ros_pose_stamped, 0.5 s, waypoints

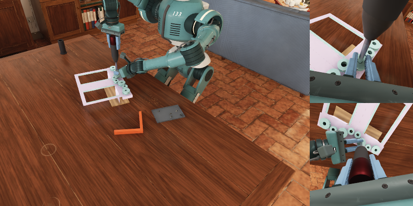R 433 -73 1013, 0 0 -100, 39 -92 0, 38. L 432 -67 858, 15 -85 -50, -98 -18 0, 18. Base. Camera 1015 897 1554, -52 -57 -64, -75 66 2
right_pose: {position: {x: 0.4330, y: -0.0731, z: 1.0133}, orientation: {x: 0.980, y: 0.200, z: 0.000, w: 0.001}}
right_gripper: {position: 0.0377}
left_pose: {position: {x: 0.4319, y: -0.0674, z: 0.8584}, orientation: {x: 0.664, y: -0.555, z: 0.383, w: 0.323}}
left_gripper: {position: 0.0175}
base: {forward: 0.0000, left: 0.0000, turn_left: 0.000}

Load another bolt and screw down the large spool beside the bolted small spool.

right_pose: {position: {x: 0.4326, y: -0.0729, z: 1.0086}, orientation: {x: 0.980, y: 0.201, z: 0.000, w: 0.001}}
right_gripper: {position: 0.0278}
left_pose: {position: {x: 0.4316, y: -0.0685, z: 0.8547}, orientation: {x: 0.664, y: -0.554, z: 0.384, w: 0.323}}
